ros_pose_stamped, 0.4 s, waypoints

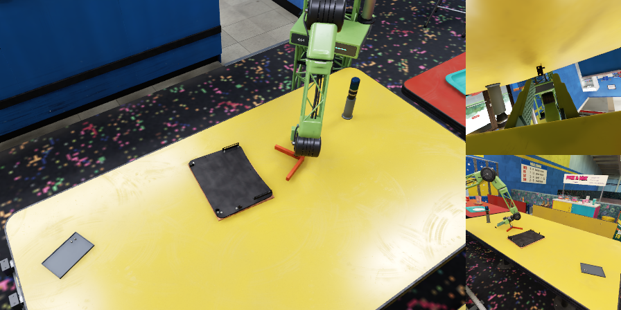R 712 136 794, -83 -31 -46, 32 -95 5, 33. Base. Camera 1944 438 1971, -60 -31 -73, -44 90 -3
pose: {position: {x: 0.7124, y: 0.1355, z: 0.7939}, orientation: {x: 0.845, y: 0.128, z: -0.509, w: 0.104}}
gripper: {position: 0.0330}
base: {forward: 0.0000, left: 0.0000, turn_left: 0.000}

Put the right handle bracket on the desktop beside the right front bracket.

pose: {position: {x: 0.7125, y: 0.1355, z: 0.7919}, orientation: {x: 0.843, y: 0.129, z: -0.512, w: 0.101}}
